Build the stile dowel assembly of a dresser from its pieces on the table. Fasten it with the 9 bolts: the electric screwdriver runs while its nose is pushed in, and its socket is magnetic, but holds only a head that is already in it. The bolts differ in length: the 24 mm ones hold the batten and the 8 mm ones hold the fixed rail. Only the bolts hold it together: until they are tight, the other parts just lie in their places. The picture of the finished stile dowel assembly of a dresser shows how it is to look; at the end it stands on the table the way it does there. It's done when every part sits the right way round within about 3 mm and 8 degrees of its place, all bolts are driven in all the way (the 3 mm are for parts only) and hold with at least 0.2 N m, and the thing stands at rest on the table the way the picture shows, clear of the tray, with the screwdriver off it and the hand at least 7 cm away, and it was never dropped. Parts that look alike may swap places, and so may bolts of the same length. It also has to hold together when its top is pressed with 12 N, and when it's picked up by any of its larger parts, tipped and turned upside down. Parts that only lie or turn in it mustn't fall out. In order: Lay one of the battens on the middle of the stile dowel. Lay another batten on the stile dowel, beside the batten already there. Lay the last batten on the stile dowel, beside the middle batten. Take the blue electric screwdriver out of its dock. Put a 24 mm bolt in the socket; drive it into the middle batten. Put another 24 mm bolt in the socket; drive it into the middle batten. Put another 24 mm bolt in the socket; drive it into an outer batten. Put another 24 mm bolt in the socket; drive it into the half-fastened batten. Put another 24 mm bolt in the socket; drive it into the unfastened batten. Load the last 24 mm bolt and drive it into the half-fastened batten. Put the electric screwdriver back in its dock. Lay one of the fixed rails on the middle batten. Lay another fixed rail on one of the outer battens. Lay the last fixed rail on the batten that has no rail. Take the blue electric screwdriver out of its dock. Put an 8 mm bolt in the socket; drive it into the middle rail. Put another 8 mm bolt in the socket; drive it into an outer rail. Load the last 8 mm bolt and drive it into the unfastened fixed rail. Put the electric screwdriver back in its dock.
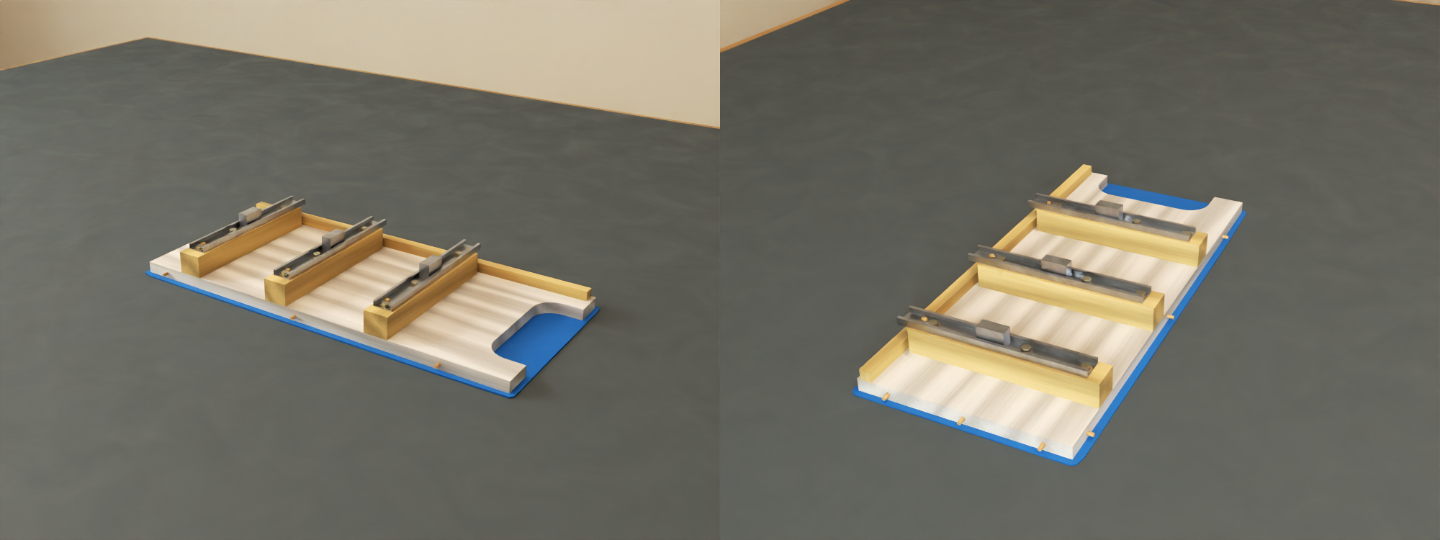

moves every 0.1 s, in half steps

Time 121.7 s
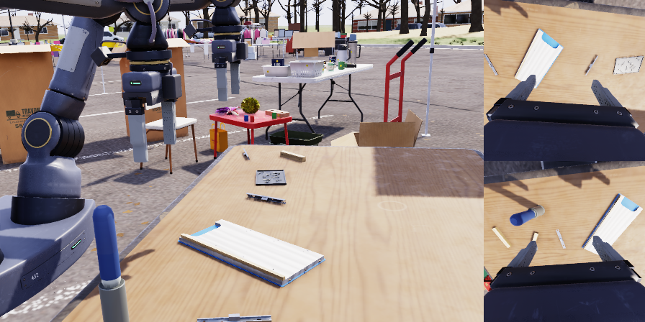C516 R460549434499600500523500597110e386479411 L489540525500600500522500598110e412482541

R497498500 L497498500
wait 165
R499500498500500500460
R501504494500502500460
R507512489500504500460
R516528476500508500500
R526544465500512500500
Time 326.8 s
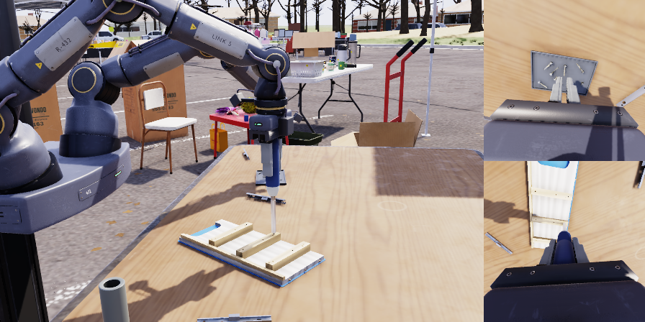C516 R511577490500600500551500586031e441485475 L518609612500600500503500400008e474505565

hold
R497506497
hold
R496506498
R496508498
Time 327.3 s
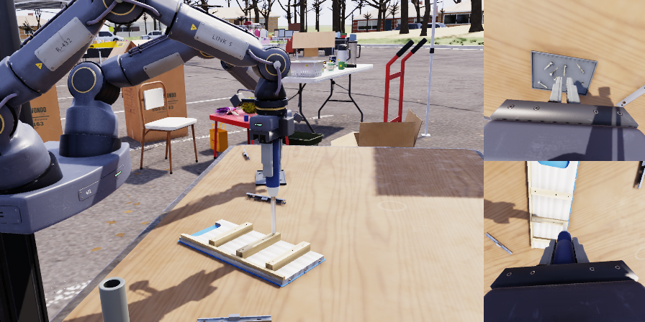C516 R511578490500600500551500586031e441485475 L518609612500600500503500400008e474505565

hold
hold
hold
hold
hold
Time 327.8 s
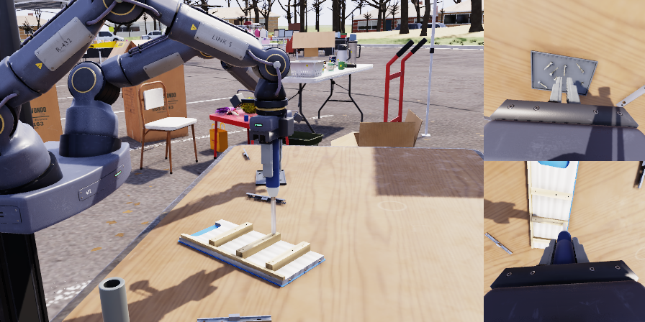C516 R511578490500600500551500586031e441485475 L518609612500600500503500400008e474505565

R496508498
hold
hold
hold
hold
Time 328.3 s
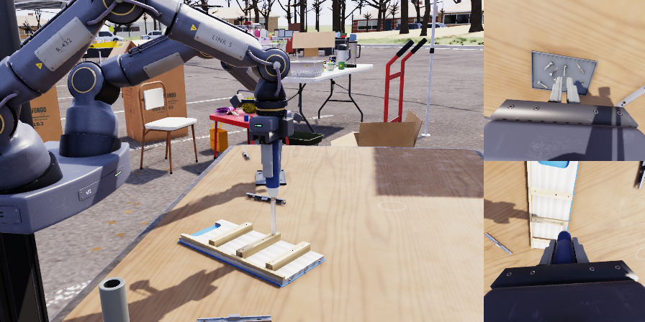C516 R511578490500600500551500586031e441485475 L518609612500600500503500400008e474505565

hold
hold
hold
R496508498
hold
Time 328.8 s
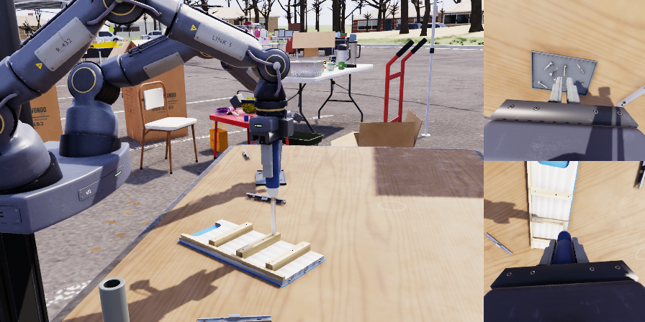C516 R511578490500600500551500586031e441485475 L518609612500600500503500400008e474505565

hold
hold
hold
hold
hold
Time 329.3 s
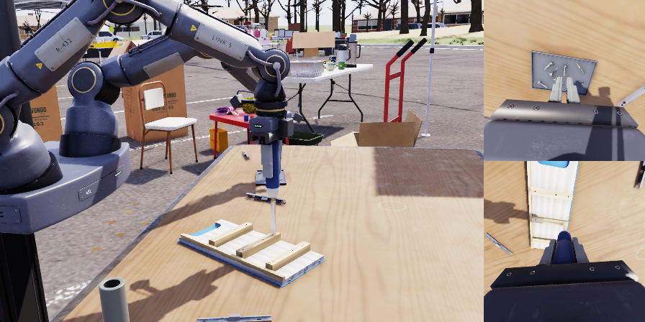C516 R511578490500600500551500586031e441485475 L518609612500600500503500400008e474505565

hold
hold
R496508498
hold
hold
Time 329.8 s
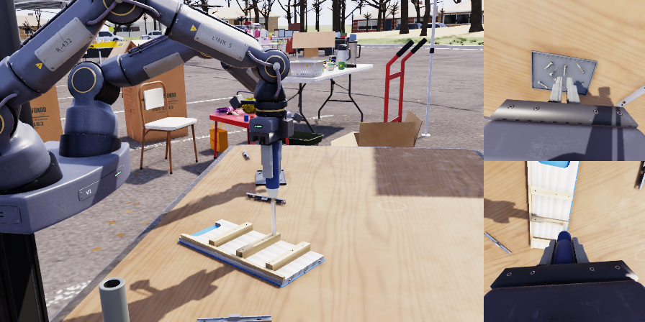C516 R511578490500600500551500586031e441485475 L518609612500600500503500400008e474505565

hold
hold
R496506498
R496500498
R496496498
R496496498
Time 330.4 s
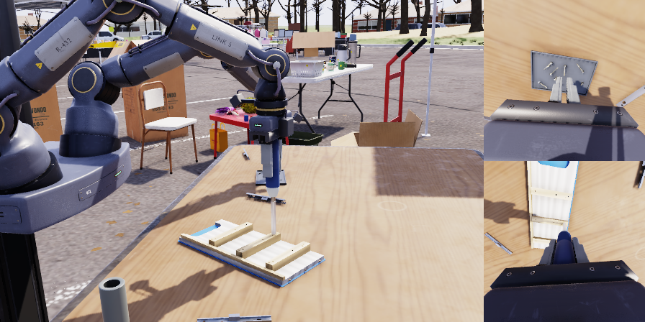C516 R511578490500600500551500586031e441485475 L518609612500600500503500400008e474505565

hold
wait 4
R497500497498498501500
R497498497498492501500
R497494497500492500500
R497488497
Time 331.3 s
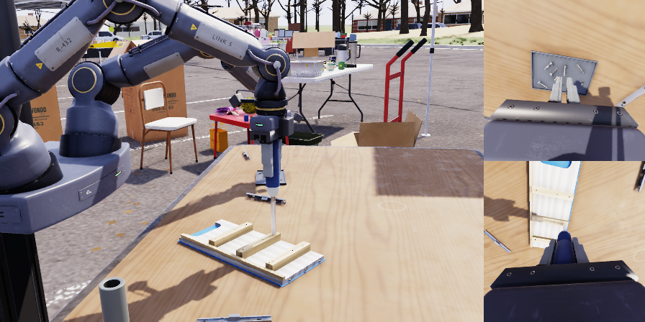C516 R511578490500600500548500588031e441484474 L518609612500600500503500400008e474505565

R497486500
R497486500498500501500
hold
hold
hold
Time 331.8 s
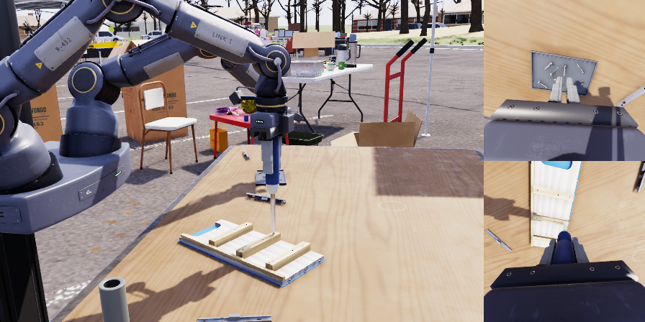C516 R511576490500600500548501588031e441484475 L518609612500600500503500400008e474505565

hold
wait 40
R499492498 L497502500
R497486497 L499506498
R496476498 L499516498
R494472499 L499524498500502500500
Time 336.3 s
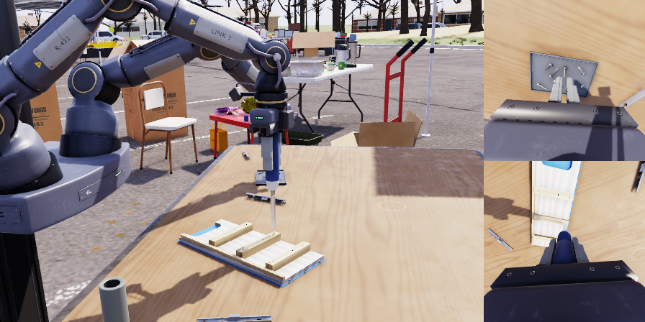C516 R510573490500600500548500588031e440483474 L518612612500600500503500400008e474506566

R497474500 L497528500
R499482498 L500524500
L500520500
L499516498
L499510498
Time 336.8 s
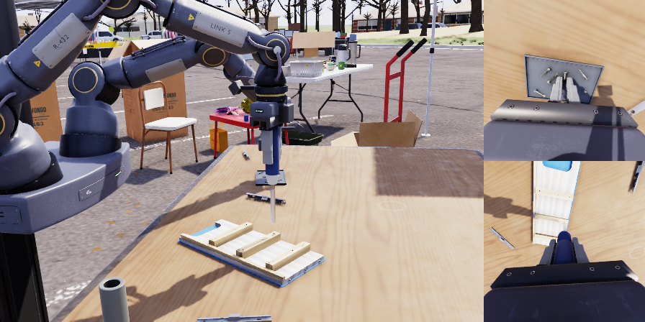C516 R511571490500600500548501588031e439482474 L518617612500600500502500400008e476510567

R496496498 L499506498
L497504500
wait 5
L499498498
hold
hold
L497500500
hold
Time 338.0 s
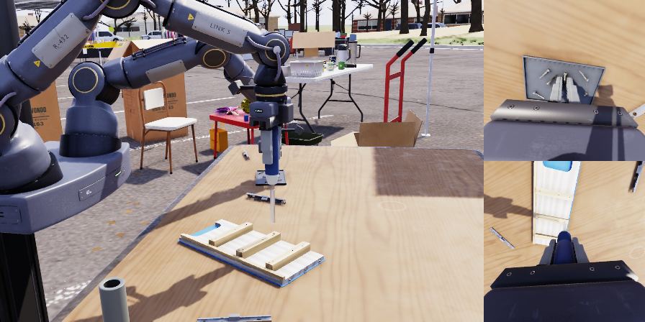C516 R510571490500600500548501588031e439482474 L518619612500600500502500400008e476511567

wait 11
L496500498500500500497
hold
hold
L499500498500500500504
hold
L499500498500500500504
hold
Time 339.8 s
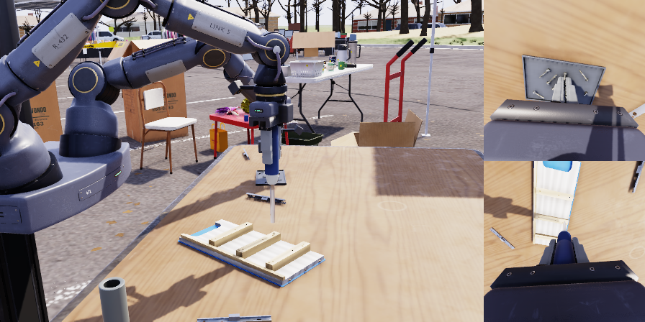C516 R510571490500600500548500588031e439482474 L518619612500600500502500400002e476511567

hold
hold
hold
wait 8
R495492504500498500500 L499496498
R492488512 L499490498
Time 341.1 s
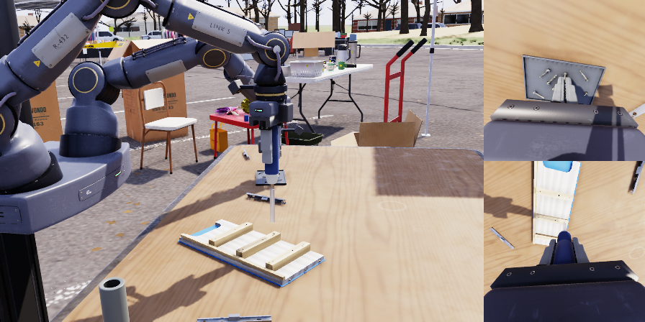C516 R510570490499600500547501588031e439482474 L518619612500600500502500400002e476511567

R481476527500496500500 L497480497499502498500
R468464543500492500500 L493468495497504500500
R457452557502490499500 L489458483493512501500
R451446567502488499500 L483454467484520503500
R451442569500488500500 L476452447473532502500
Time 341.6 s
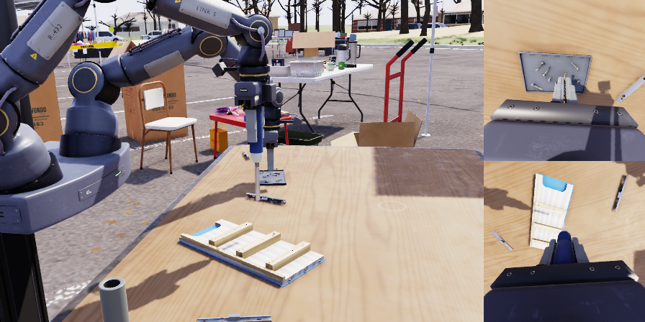C516 R501560504500600500540500592031e432475478 L516610607498600492491492401002e474504568

R454442570500488500500 L469452432462544501500e483456527
R454444570500488500500 L461454426456550497500
R452442571500488500500 L457454421454552494500
R450442568500488500500 L456458422451550491500
R447442565500488500500 L457460424451550489500
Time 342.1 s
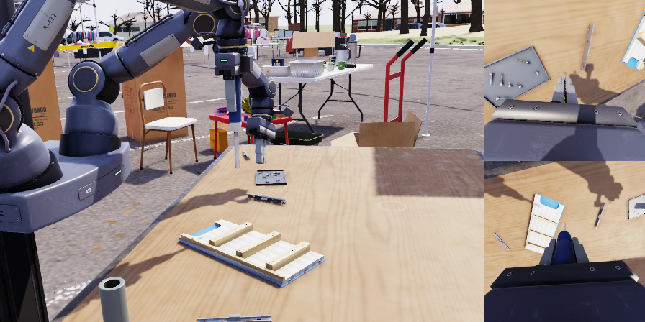C516 R490546522500600499530500595031e424468484 L506599588491589456450458425002e469493576

R447448565500488500500 L457464421449548483500
R453456560500490500500 L459468422449544480500
R463470549501492502500 L459470422448542475500
R474484535501494502500 L459470422449540473500
R484498518 L459470420447538471500
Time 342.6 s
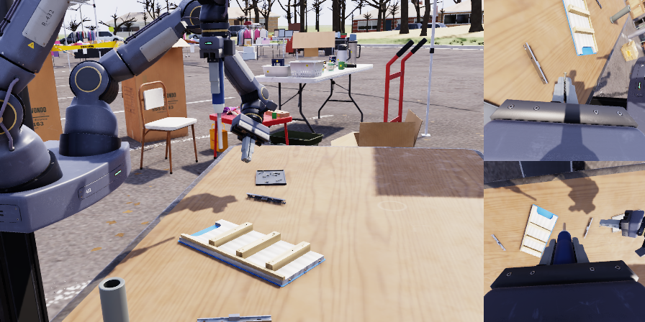C516 R481538535500600499523501597031e418465489 L496591568484565425419449473002e465490587

R492504506 L462472423447534468500e502520527
R496506498 L463478424445528465500
L458484425445524462500
L460488427447520461500
L461490428445518460500
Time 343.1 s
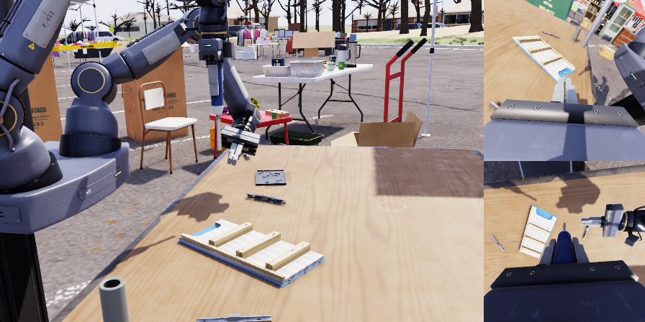C516 R480539535500600500523500597031e418465490 L487587551480533408405471510002e466497595

L465488433452514464500
L470486442462508470500
L476482450475504479500
L482484460485502489500
L491486474
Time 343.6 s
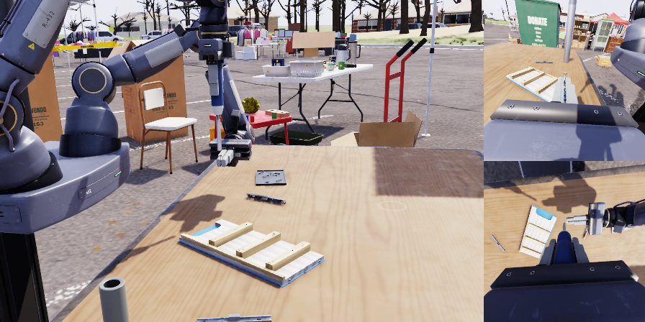C516 R480539535499600500523501597031e418465490 L480584536478508403402499522002e469504598

L494492484
R497496500 L497494490
hold
L499498498499500498500
hold
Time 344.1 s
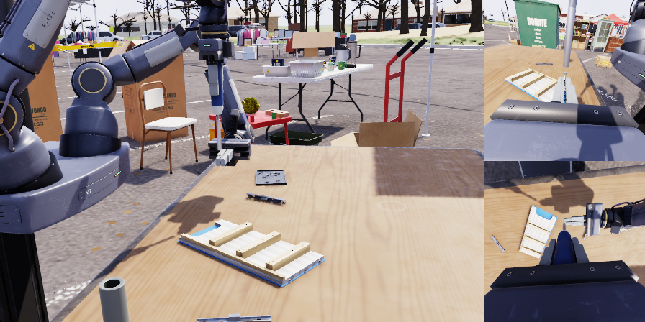C516 R480539535499600500523501597031e418465490 L480583535478508403402500522002e469504597

hold
hold
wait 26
R499502498500520500500
R499508498500546500500
R499510498499566498500
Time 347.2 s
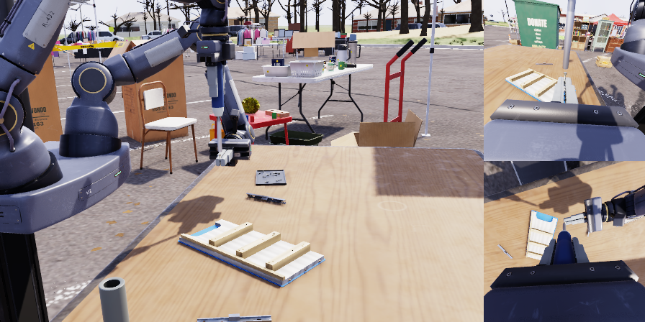C516 R480540535499600499537501593031e418466491 L480583535478508403402500522002e469504597

R497510500500572497500
R497506500502568499500
R496502498500554500500
R499500498500532500500
R497500500500514500500
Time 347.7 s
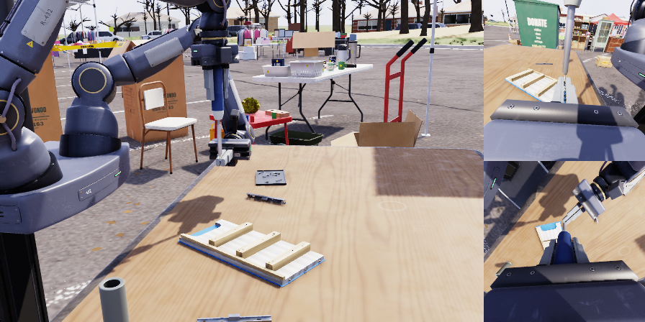C516 R480542536500600499578501563031e416465495 L480583535478508403402500522002e469504597

hold
hold
hold
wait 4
R496498498500486500500
R496498498500462500500
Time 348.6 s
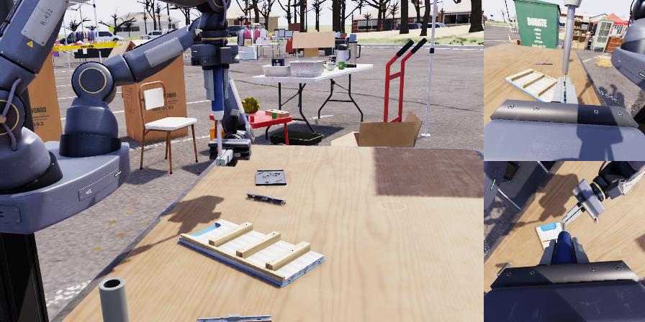C516 R480543536500600499577501564031e416465494 L480583535478508403402500522002e469504597

R496500498500444500500
R497498497502438499500
R499498498502438499500
R497496500500436500500 L496498498500500500504
R496496501500438500500
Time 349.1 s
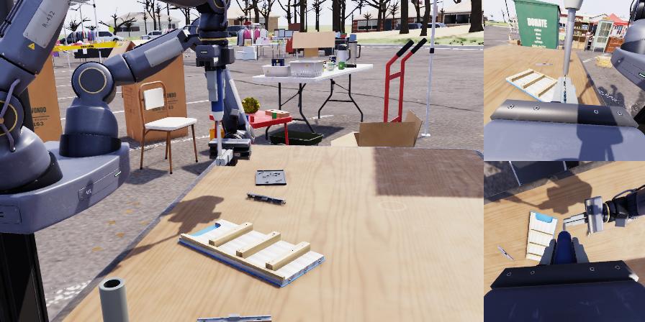C516 R480543536500600499533501594031e418466491 L480583535478508403402500522002e469504597

R494496499502436499500
R496496498502436499500
R497496497502438499500
R499496498501436502500
R499496498501436502500
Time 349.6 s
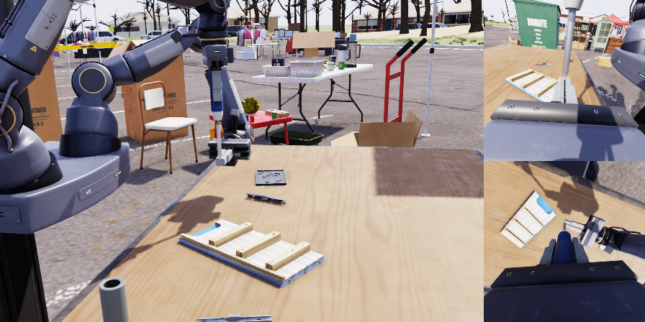C516 R480543536500600500477500597031e421466487 L480583535478508403402500522001e469504597

R496498498502464499500
R496496498502514499500
R496496498500550500500
R497496500500562500500
R497498500500562500500
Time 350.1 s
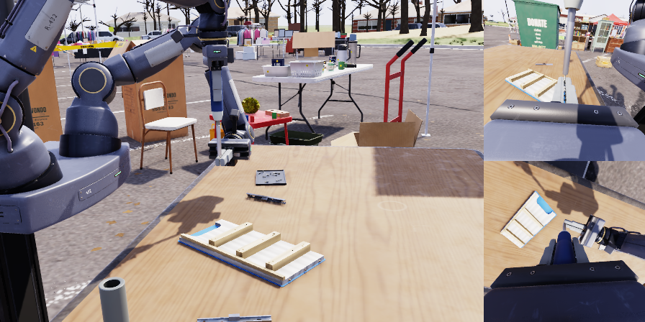C516 R480543536500600500488500599031e420466488 L480583535478508403402500522002e469504597

R497498500500564500500
R497498500500562500500
R497498500502564499500 L499498498
R497496497502562499500
R497496497500562500500
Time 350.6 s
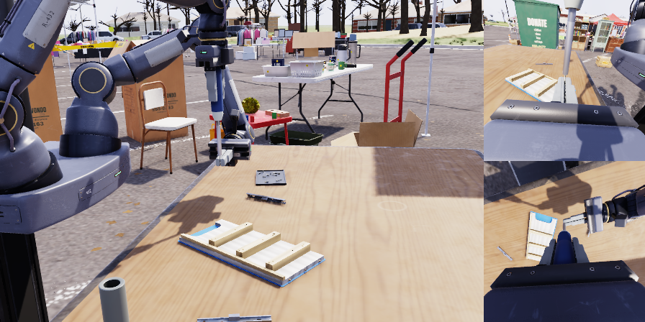C516 R480543536500600500543500590031e417465491 L480583535478508403402500522001e469504597

R497498500500564500500
R497498500500564500500
R497498500500546500500
R497498497500516500500
R496498498500496500500
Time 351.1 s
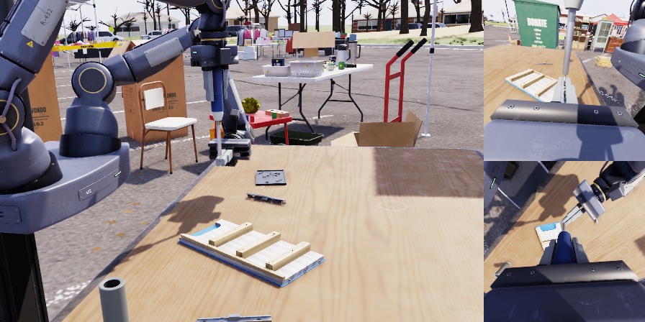C516 R480543536500600499577500564031e416465494 L480583535478508403402500522002e469504597

hold
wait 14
L499498498500500500514
L499498498500500500510
hold
hold
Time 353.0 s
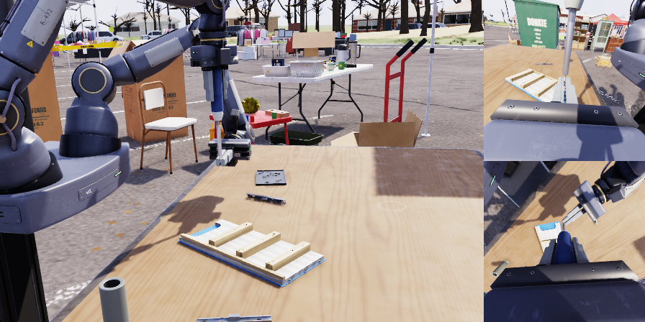C516 R480543536501600499575500566031e416465494 L480583535478508403403500522002e469504597

hold
R499496498
L497500503
L498502507
R497496497 L503502516503500497500
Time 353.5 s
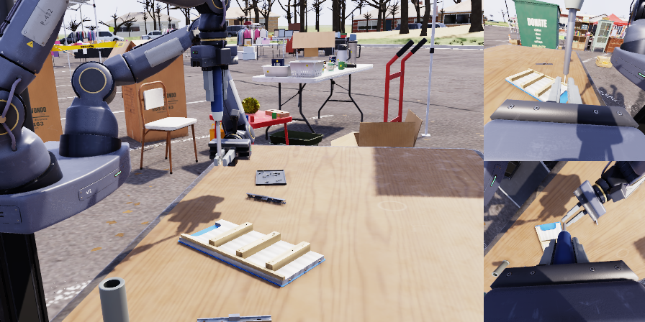C516 R480543536500600499575501566031e416465494 L480583535478508403402500522012e469504597

R499494496 L507502528506500495500e497494500
R500492487 L516502541514498488503
R504496473500496500500 L524506550526494481500
R509504451500494500500 L536506559540494469500
R512514430500490500500 L543506563550494463500
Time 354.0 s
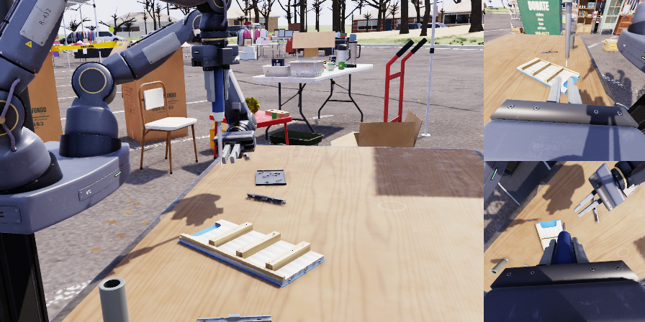C516 R481543531500600499574501568031e416465491 L486585547483528405402509520012e465496598

R514522410500488500500 L549506568558496457503
R516526403500488500500 L550510570561498457495
R516528403500488500500 L552514571560500460500
R519532401500486500500 L553518576563502463500
R522532401500486500500 L551520577564506465504
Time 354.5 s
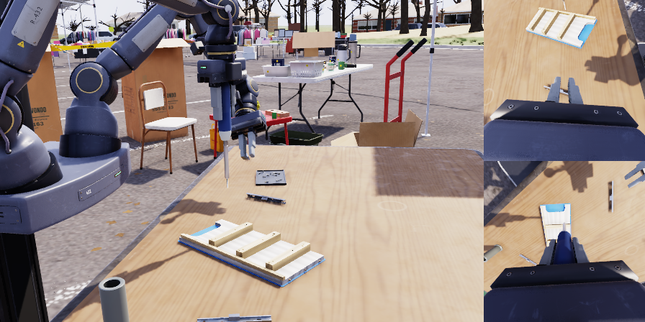C516 R486551507500600500566501575031e418463479 L500588565503574433410531530010e455480592

R522532401500486500500 L551520577567508468500
R519532404499486498500 L551524577567508471500
R519530401499486498500 L551526577568510472500e511492436
R520528405500488500500 L550530578569512476500
R519532411500488500500 L549532581573512481500
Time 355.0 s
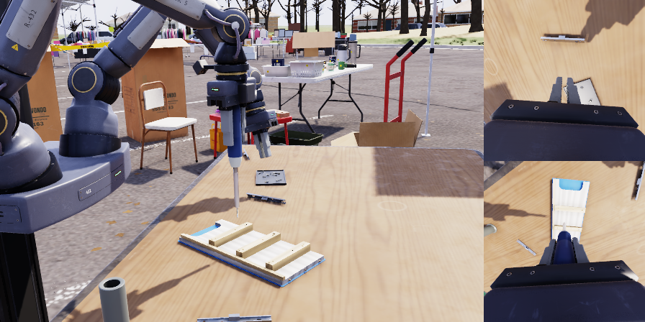C516 R491560483500600500556500583031e423466468 L513595586522596483422528556009e456476579

R515536430500490500500 L547536578570510484500
R508534454500494500500 L541536570565510487500
R504528473 L532538560555508491500
R501518489499498498500 L521536540539506494500
R497508497 L509532524523504496500
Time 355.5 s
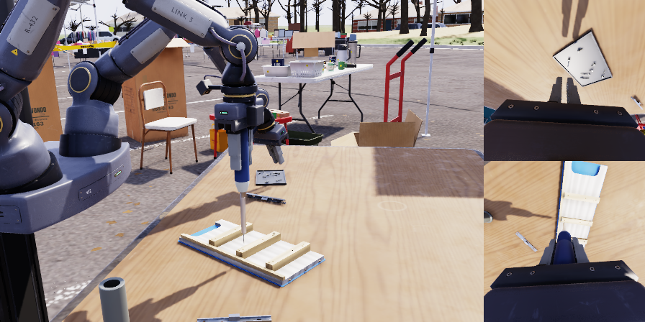C516 R494568471500600500551500586031e427470463 L524604602532590529429503570009e465489557

L502526512
L498516504
hold
hold
hold
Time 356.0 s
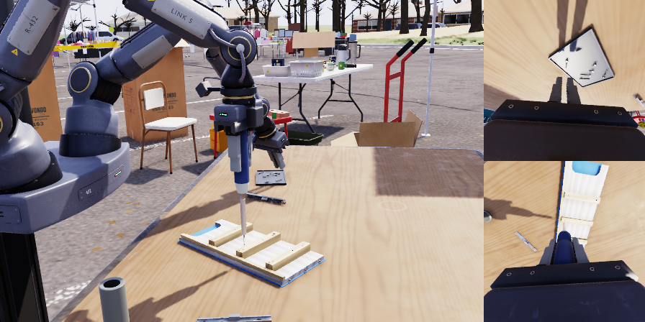C516 R494569471500600499551501586031e427470463 L524608604533589533430500571009e467493555

L497500500
hold
hold
hold
hold
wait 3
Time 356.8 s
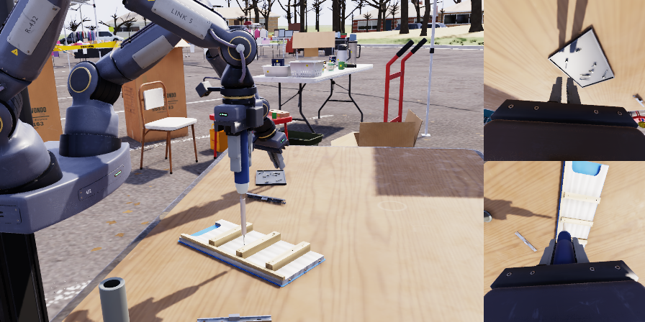C516 R494569471500600499551501586031e427470463 L524608604533589533430500571009e468493555

hold
hold
hold
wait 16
R497498500
R496500501
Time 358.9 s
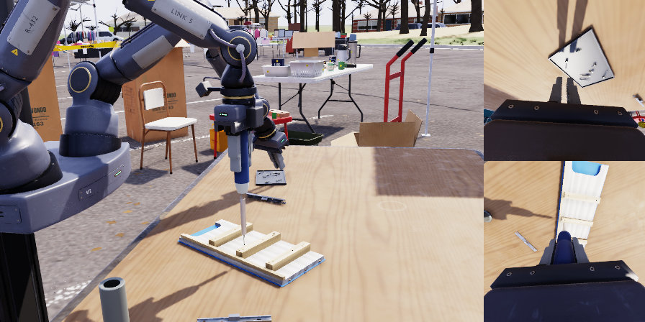C516 R494569471500600499551500586031e427470463 L524608604533589533430500571009e468493555

R494504502
R494506505
R494506505
R494506502
R496504501
